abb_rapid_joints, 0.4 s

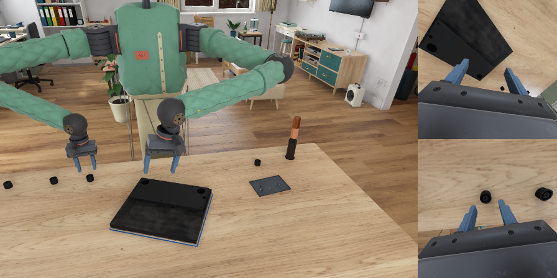R joints 82 67 -111 130 -112 71 -119, 533 -310 64, 0 0 -100, 12 -99 0, 48. L joints 86 31 -93 96 92 -72 74, 806 1 219, 0 -25 -97, 18 -95 25, 80. Torso joints 710. Base. Camera 1531 21 758, -84 17 -51, 19 98 1
T_ROB_R: MoveAbsJ [82.4,66.7,-111.2,130.1,-111.8,70.7,-118.7], vmax, fine, tool0;
T_ROB_R: g_MoveTo 48.3;
T_ROB_L: MoveAbsJ [86.2,31.2,-92.6,96.1,92.2,-72.3,73.9], vmax, fine, tool0;
T_ROB_L: g_MoveTo 80.0;
Set_torso [710.4];
Set_base [0.0,0.0,0.0];

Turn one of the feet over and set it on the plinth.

T_ROB_R: MoveAbsJ [81.8,66.2,-111.4,129.4,-112.3,70.2,-118.6], vmax, fine, tool0;
Set_base [0.0,0.1,0.0];
